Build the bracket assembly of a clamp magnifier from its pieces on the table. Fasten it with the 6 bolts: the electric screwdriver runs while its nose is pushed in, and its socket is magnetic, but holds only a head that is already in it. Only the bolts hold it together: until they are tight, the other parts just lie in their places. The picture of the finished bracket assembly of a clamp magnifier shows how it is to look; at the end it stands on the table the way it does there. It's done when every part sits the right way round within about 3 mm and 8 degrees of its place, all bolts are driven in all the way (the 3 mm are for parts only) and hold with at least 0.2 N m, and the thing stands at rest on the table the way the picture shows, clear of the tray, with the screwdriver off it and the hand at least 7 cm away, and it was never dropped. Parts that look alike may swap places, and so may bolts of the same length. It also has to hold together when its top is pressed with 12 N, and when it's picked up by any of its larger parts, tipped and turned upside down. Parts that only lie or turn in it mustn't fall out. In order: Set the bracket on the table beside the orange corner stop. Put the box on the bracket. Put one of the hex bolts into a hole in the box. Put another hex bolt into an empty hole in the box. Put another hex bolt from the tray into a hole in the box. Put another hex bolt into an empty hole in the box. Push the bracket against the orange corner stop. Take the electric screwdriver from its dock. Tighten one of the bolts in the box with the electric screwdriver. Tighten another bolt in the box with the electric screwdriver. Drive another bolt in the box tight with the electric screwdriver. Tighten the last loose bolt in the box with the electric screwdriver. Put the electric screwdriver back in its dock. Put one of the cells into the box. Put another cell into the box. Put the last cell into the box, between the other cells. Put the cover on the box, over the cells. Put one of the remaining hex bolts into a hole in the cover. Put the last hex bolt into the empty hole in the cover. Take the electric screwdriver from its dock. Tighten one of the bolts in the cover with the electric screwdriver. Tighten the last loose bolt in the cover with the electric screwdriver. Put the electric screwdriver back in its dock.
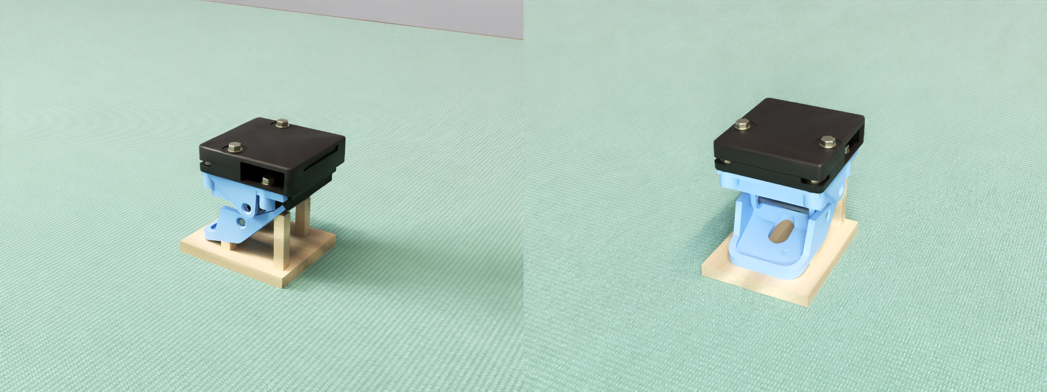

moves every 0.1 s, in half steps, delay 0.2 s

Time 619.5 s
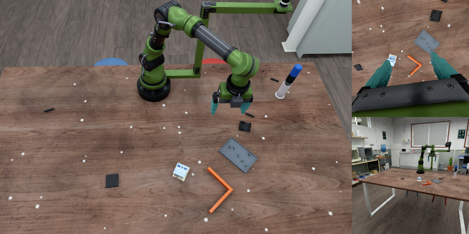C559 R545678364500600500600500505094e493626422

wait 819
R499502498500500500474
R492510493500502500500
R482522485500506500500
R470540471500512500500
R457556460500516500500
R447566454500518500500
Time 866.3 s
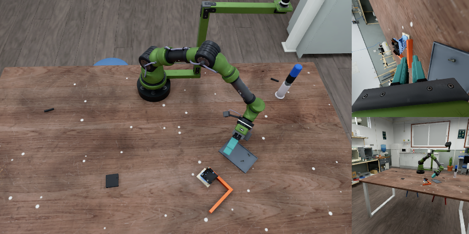C559 R555737349452555432532584545014e527655408

R512504518490538441500
R511504516494540439500
R511506516497542442500
R510506517501542444500
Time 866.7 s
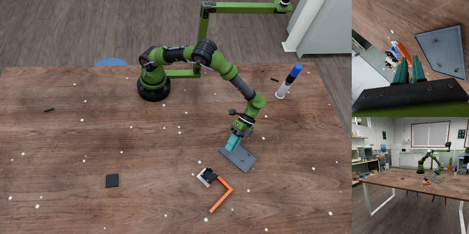C559 R558738353460567438574564521014e523651407

R509508520504542445500
R510508517505542447500
R509508516506540453500
R505506513506530465500
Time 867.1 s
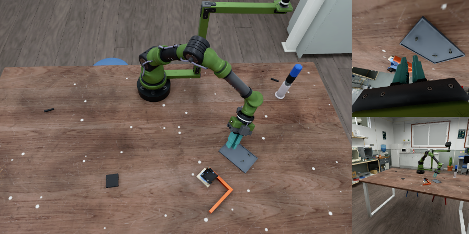C559 R561739357474582449596527493014e515646404

R504504507503518477500
R502502503501508490500
hold
R500500500
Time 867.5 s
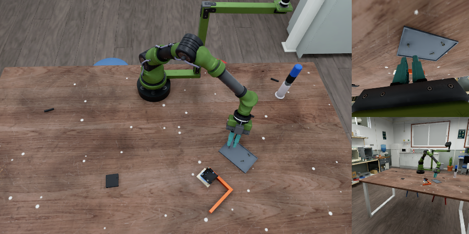C559 R562740359487589456596500471014e510643403

hold
hold
hold
hold
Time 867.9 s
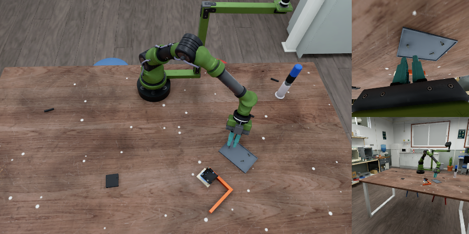C559 R562740360487589456596500471014e510643403

hold
hold
hold
hold
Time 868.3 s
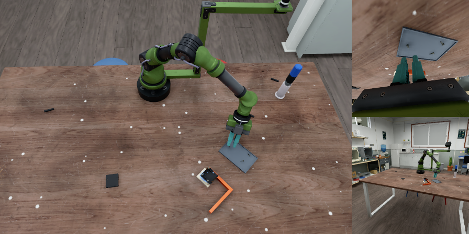C559 R562740360487589456596500471014e510643403

hold
hold
hold
hold
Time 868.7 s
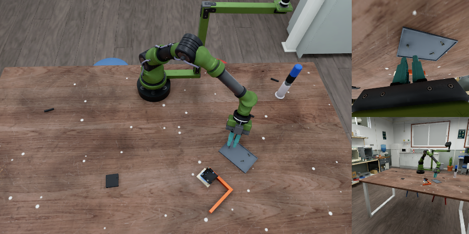C559 R562740360487589456596500471014e510643403

hold
hold
hold
hold
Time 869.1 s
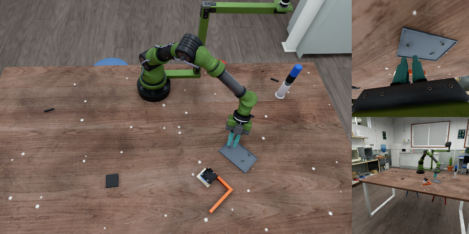C559 R562740360487589456596500471014e510643403

hold
hold
hold
hold
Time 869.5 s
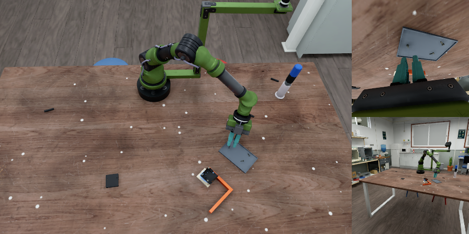C559 R562740360487589456596500471014e510643403

hold
hold
hold
hold
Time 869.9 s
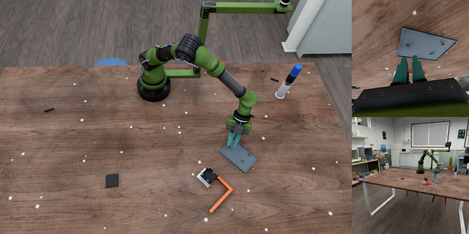C559 R562740360487589456596500471014e510643403

hold
hold
hold
hold
